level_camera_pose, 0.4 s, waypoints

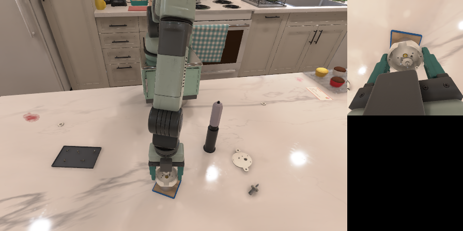R -10 536 362, 0 100 0, -100 0 0, 70. Camera 596, 1 63 77, 100 -2 0
R497634340500600500400500500070

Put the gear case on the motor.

R497635341500600500400500501055
